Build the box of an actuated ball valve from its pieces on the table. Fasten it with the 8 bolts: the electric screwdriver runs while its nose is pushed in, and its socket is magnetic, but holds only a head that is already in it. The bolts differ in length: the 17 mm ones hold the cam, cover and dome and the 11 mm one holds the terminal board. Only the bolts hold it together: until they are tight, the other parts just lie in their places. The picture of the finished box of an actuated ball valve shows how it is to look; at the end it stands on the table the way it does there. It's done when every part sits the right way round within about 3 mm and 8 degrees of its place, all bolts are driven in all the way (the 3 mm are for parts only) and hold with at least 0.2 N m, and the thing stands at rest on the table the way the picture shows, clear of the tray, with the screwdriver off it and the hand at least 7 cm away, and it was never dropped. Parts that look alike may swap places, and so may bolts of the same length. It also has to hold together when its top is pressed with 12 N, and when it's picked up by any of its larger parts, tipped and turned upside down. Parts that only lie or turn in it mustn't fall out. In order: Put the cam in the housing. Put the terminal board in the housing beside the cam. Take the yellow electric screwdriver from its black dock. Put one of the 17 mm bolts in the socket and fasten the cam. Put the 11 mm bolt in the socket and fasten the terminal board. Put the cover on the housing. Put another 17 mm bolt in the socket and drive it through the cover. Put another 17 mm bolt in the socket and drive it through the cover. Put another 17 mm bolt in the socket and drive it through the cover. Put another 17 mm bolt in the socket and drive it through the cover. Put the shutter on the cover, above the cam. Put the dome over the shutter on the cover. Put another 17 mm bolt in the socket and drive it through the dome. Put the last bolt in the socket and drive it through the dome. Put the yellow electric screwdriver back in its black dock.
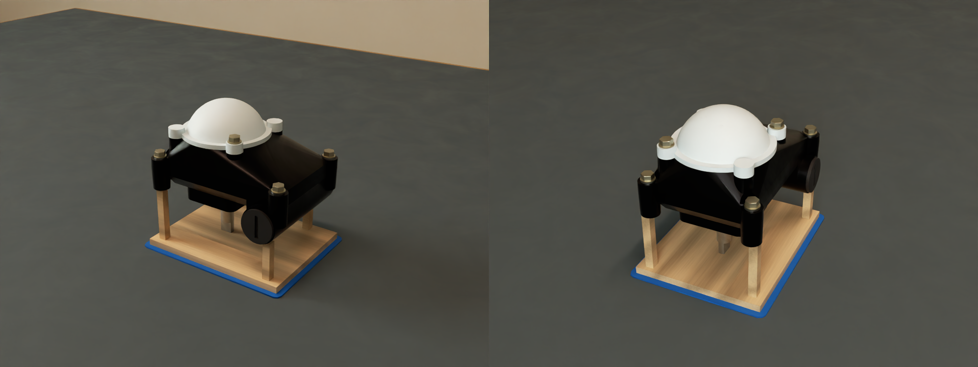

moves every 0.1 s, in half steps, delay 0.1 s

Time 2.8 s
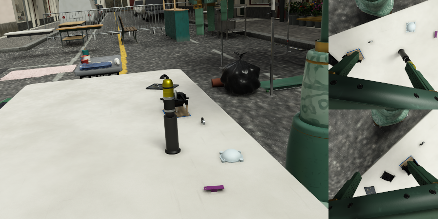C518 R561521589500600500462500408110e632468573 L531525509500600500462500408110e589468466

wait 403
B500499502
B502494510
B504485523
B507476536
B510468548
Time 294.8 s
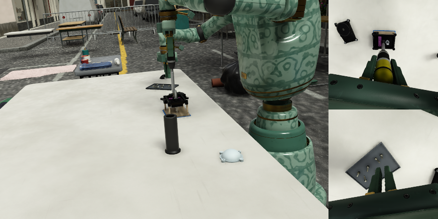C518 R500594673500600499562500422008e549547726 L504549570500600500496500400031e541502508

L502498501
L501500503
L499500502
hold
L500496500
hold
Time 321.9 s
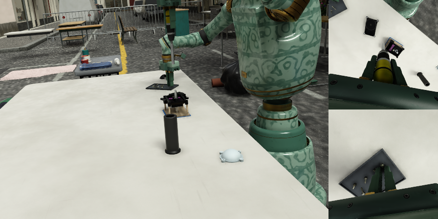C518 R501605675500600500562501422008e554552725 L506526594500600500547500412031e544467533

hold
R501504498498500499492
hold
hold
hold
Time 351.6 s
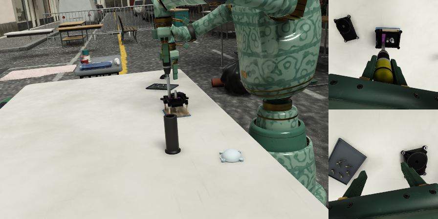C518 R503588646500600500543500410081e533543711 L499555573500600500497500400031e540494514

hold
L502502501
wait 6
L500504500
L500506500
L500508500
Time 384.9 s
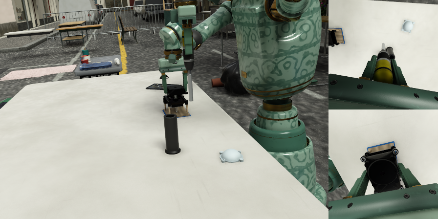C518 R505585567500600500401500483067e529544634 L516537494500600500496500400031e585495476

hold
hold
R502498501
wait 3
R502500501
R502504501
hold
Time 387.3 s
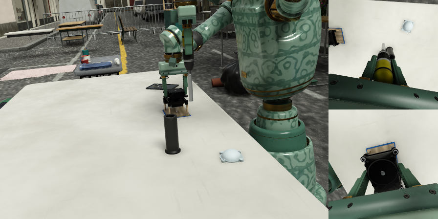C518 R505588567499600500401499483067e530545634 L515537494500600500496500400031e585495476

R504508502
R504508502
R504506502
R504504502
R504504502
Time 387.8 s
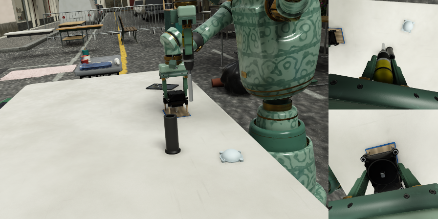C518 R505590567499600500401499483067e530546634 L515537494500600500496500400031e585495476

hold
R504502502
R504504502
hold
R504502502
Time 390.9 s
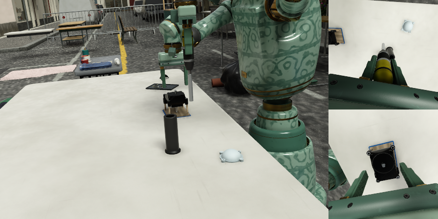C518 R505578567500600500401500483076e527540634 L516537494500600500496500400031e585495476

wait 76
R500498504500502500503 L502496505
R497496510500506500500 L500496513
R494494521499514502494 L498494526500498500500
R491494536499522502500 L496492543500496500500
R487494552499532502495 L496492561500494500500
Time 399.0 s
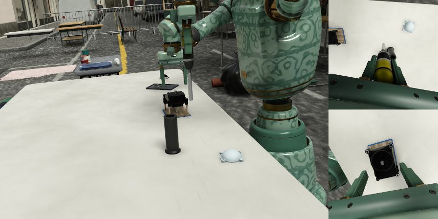C518 R505578569499600500401499489073e526540636 L515537497500600500497500400031e584494477

R485494564499544502500 L495492580500492500500
R487494570497554501495 L494490591500488500500
R485496573497560501500 L492486595500486500500
R483498572498562504494 L493484597502484501500
R483498568496564503500e489496569 L494484596502484501500
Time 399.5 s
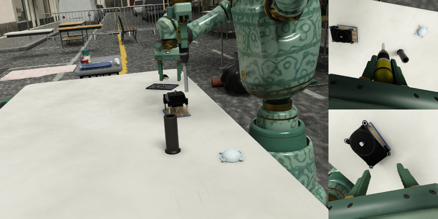C518 R500577586496600498405497532063e520541655 L513535518500600499507499400031e575489482

R484498566496566503494 L495484594500484500500
R485500564495568502500 L492484595500482500500
R483502563495568502494 L490484594502480501500
R484502562495566502500 L490484594502480501500
R487502561495568502495 L490484594502482501500
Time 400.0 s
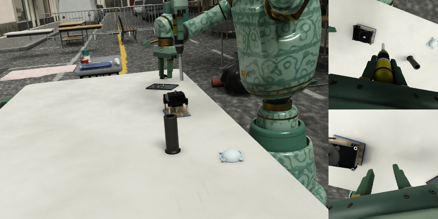C518 R496577604492600497443498582045e518539674 L511531545500600499523499403031e562479494

R487504561493570501500e508498558 L490486598502484501500
R486506562492568503494 L487484599500484500500
R486504562492568503500 L487482599500484500500
R487504561490570502493 L491482597502486501500
R489504557490570502500 L493484588501488503500
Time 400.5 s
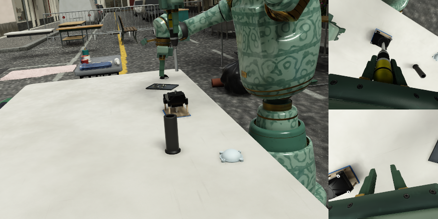C518 R492578621488599496505504600034e520537690 L508528571501600499539499408031e550470514

R489504557490570502494 L494488578501490503500
R489504557488570501500 L493492562502494501500
R489506557488570501494e525502549 L493492544502496501500
R487508556488572501500 L497494528
R488508554487572500497 L501496516
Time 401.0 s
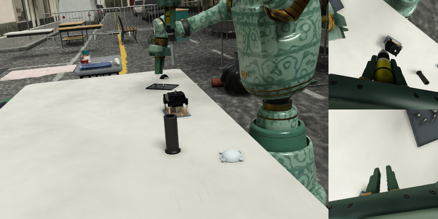C518 R488580637484599495566515573015e526536705 L506526590500600500546499411031e545467530

R486508554486572502500 L501496507
R487510552486572502500
R488510550484572501500
R490510551484572501500
R491510549484572501500
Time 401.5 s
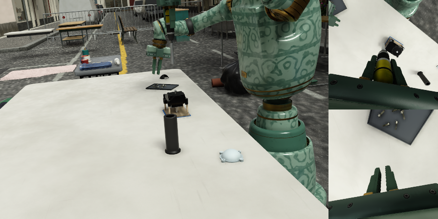C518 R484583651479598494597521511012e533535716 L505525593500600500547500412031e545467532

R490510546482572500500
R488510545481572502500
R488512545481574502500
R489512544479574501500
R492512538478572500500
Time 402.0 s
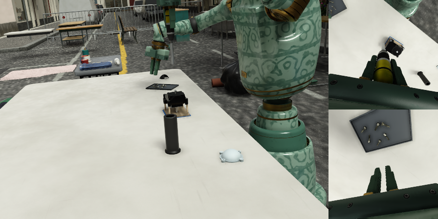C518 R481586664474596494580517442012e540534724 L505525593500600500547500411031e545467532

R493512535479566501500
R495514527482558500500
R497514514485548499500
R499516506489536499500
R501516503494518499500
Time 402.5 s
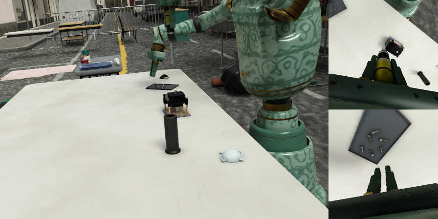C518 R478590672471595493533503406012e545535729 L505525593500600500547500411031e545467532

R502514501497506501500
hold
hold
hold
hold
hold
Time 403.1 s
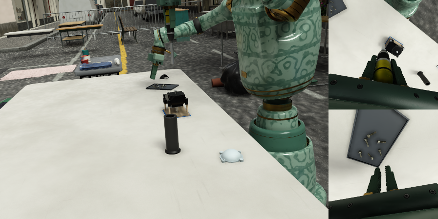C518 R478593673470595492524500403012e546536729 L505525593500600500547500411031e545467532

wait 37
R502502501
R504508502
R508518502500502500500
R513532502502504501500
R512542504502506501500
R507534504
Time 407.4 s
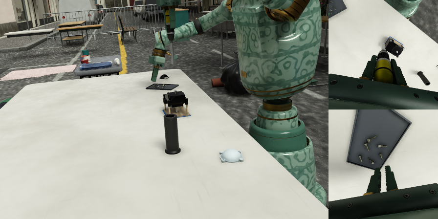C518 R480598673470595493523500403012e547537729 L505525593500600500547500411031e545467532

R504522502
R503514499
R503508499
R503506499
R502504501
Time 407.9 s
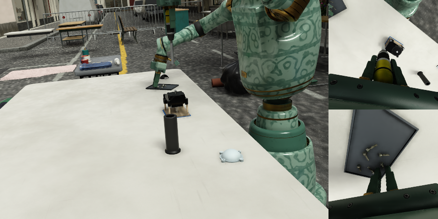C518 R481604674469595494521501402012e548540728 L505525593500600500547500411031e545467532

R500502500
hold
R501500498
R501500498500500500488
hold
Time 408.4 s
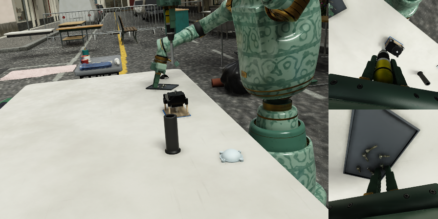C518 R481605673469595494521501402010e548540728 L505525593500600500547500411031e545467532

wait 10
R500498500
R500496500
R500490500
R500482500
R501474498496502498500
R505464491488508494500
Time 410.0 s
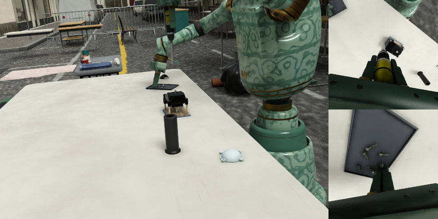C518 R480603673469595494521501402003e547539728 L505525593500600500547500411031e545467532

R508458480479516489500
R513452462469524482500
R515450445463530476500
R515454436463530472500
R514460433464530470500
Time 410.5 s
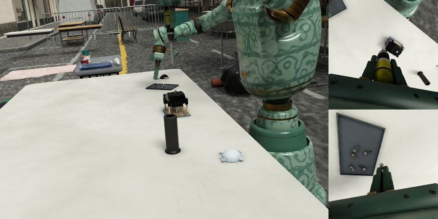C518 R483591665479595477502477403003e546536729 L505525593500600500547500411031e545467532

R517460432465530468500
R522462430466530465500
R520464430467528463500
R520466430468526461500
R522470430471524460500
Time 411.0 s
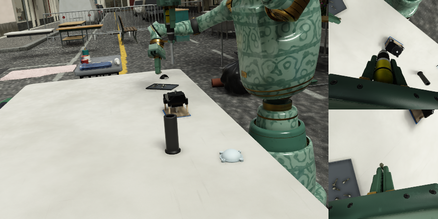C518 R488581647498587450464453419003e541536724 L505525593500600500547500411031e545467532

R523472429474524459500
R520470427474522458500
R517470428475520456500
R519474429479518453500
R522478430480516451500
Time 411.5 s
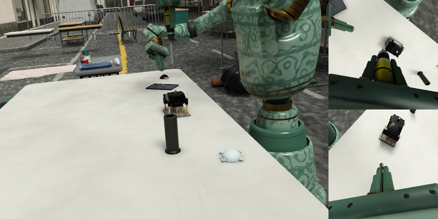C518 R493573627517569429430458443003e535539717 L505525593500600500547500411031e545467532

R522478430480514451500
R522480430483512453500
R524486431485510454500
R523492438487508460500
R522500448490506470500
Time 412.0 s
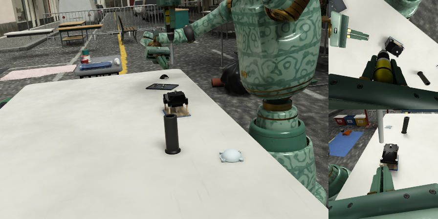C518 R499568607533544417410488458003e530545706 L505525593500600500547500411031e545467532

R519504458496502482500
R516506470497500492500
R511504479
R508502488
R505500494
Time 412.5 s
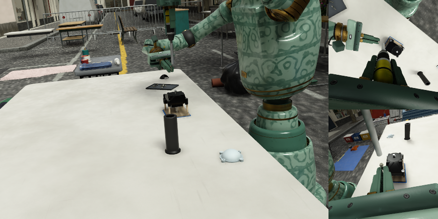C518 R503569597538534414408500460003e530549699 L505525592500600500547500411031e545467532

R502500496
hold
hold
hold
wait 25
L500500504
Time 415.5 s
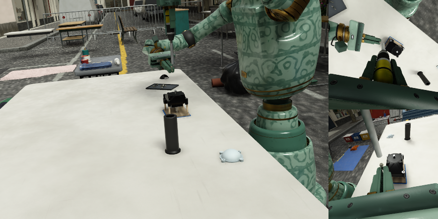C518 R503569596538534414408500460003e529549699 L505525593500600500547500411031e545467532

L496504512
L497504514
L498504513
L499502506
L500500504
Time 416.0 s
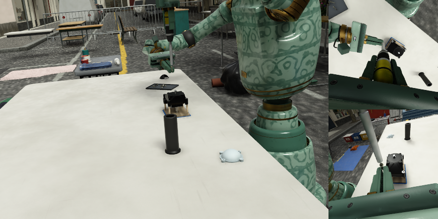C518 R503569596538534414408500460003e529549699 L504527595500600500547500411031e543467534

L501502503
R502498501 L501504503
hold
L502500501
L503500499
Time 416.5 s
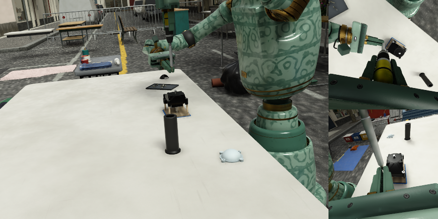C518 R504569596538534414408500460003e529549699 L504528596500600500547500411031e543468535

L503500499
L503500499
hold
L502502501
hold
L503500504
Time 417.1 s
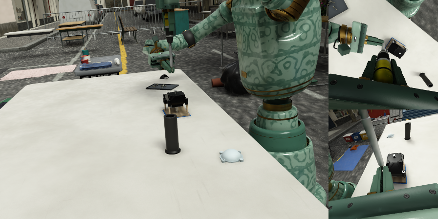C518 R504570596538535414408500460003e529549699 L504529596500600500547500411031e543468535

hold
L502500505
hold
R500498500502502501500
R500496500505502503500
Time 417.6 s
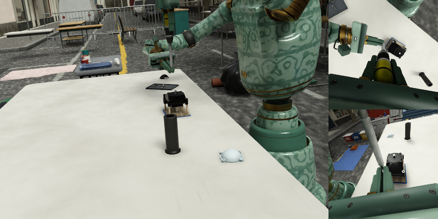C518 R503570596538535414408500460003e529549699 L504529596500600499547499411031e543468536

R502496501509500505500 L504500502503504499500
R502498501509500505500 L504500502503512499500
R501498503509500505500 L502500501503530499500
R502498501507500504500 L502500501503548499500
R502498501504500502500 L502500501503558499500
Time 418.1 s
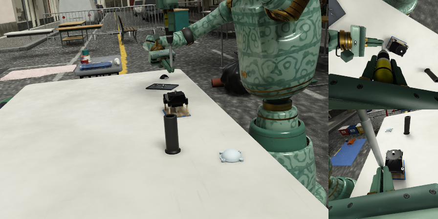C518 R503570597535544417408499460003e528546700 L504529596500600499531499405031e542469535

R500498500502500501500 L502500501503566499500
L500500500502570501500
L500496500503572499500
L500496500501572498500
L502498501502572501500
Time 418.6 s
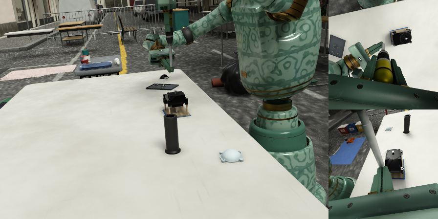C518 R503569597535545418408500460002e527545700 L504529596500600499467500406031e538477533

L501498503502570501500
L501498503500566500500
L501498503500542500500
L502498501502510501500
R503498499 L503498499502478501500
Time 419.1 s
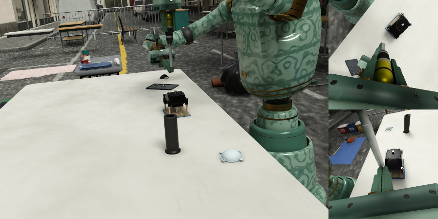C518 R503570597535545418408500460000e527545700 L504529596500600499424499435031e536484532

L503500499502454501500
L502500501502444501500
L502498501500440500500
L502498501500444500500
L502500501503450499500
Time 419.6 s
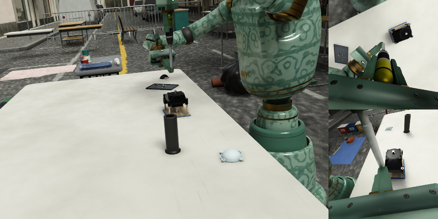C518 R503570597535545418408500460000e527545700 L504529596499600499461499408031e538479533

L501500498503468499500
hold
L502498501
L502498501500500500500
hold
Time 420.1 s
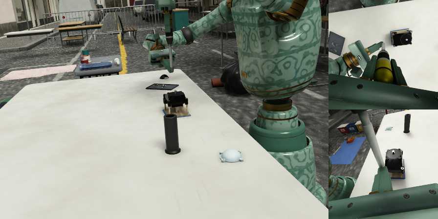C518 R503570597535545418408500460000e527545700 L504529596500600500479500402031e539476533

hold
R502498501500500500514
R501498503500500500508
R499496506500500500522 L502498501
R496494512
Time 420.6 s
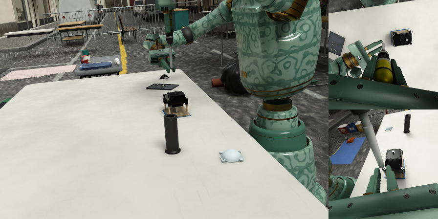C518 R503569597535545418408500460008e527545700 L504530596500600500479500402031e539476533

R494490517
R494490517
R495494513
R498496508
R501498503
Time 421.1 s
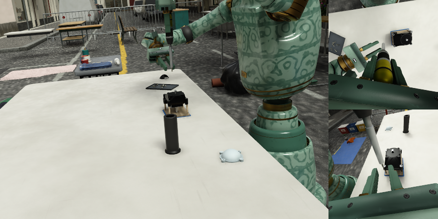C518 R502568601535545418408500460024e528544702 L504530596500600500479500402031e539476533

hold
hold
hold
hold
hold
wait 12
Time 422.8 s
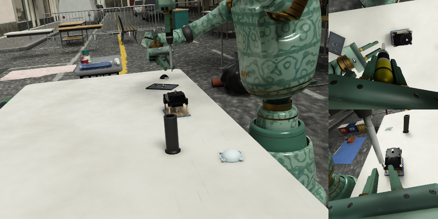C518 R502568601535545418408500460024e528544702 L504529596500600500479500402031e539476533

hold
hold
hold
R502498501500500500489
hold
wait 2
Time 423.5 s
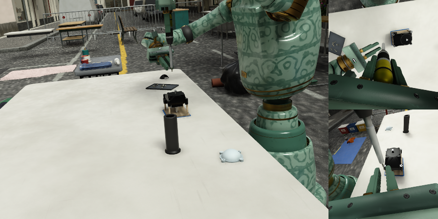C518 R502568601535545418408500460013e528544703 L504529596500600500479500402031e539476533

hold
R499498502 L503498499
R497496505 L505496496
R497492510 L505496491
R495490513 L505496489
R493490519 L506496485500504500500
R490490524500498504500 L504496479500508500500
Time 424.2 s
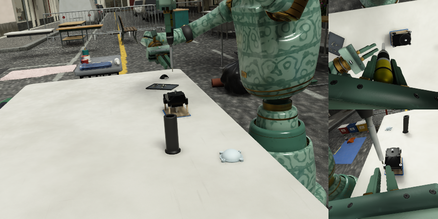C518 R501566603535545418408500460013e528543704 L505529595500600500479500402031e539476531

R489492535504494513500 L495500470500512500500
R488496550510490523500 L486508461500518500500
R485502564513484531500 L474518458498526499500
R482506574515480537500 L467526459498530499500
R482512579516476540500 L468538466500530500500
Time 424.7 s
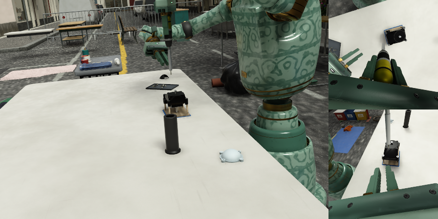C518 R497565615533556424413488453013e529538709 L501531586500600500464500407031e540480524

R481514580518474539503 L473544473499526502500e489554481
R485516582519472537500 L485544486499516502500
R487518583519472537496 L495538497
R486520585520470535500 L501528503
R488522584521468533500 L502518501
